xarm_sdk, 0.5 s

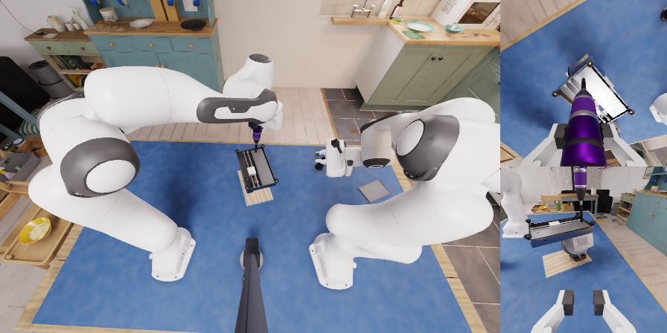R 426 -300 226, 16 95 -27, 99 -17 -1, 22. L 469 -5 362, 1 0 -100, -42 -91 0, 37. Camera -89 3 901, 55 2 -83, 4 -100 0
right.set_servo_cartesian([425.7, -300.2, 226.1, -178.9, -74.1, 79.1])
right.set_gripper_position(230)
left.set_servo_cartesian([468.7, -5.5, 361.7, -179.7, -0.2, -24.6])
left.set_gripper_position(389)

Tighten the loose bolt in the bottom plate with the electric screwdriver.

right.set_servo_cartesian([425.7, -300.1, 226.1, -179.0, -74.1, 79.2])
left.set_servo_cartesian([468.6, -5.5, 358.9, -179.8, -0.2, -24.6])
left.set_gripper_position(0)
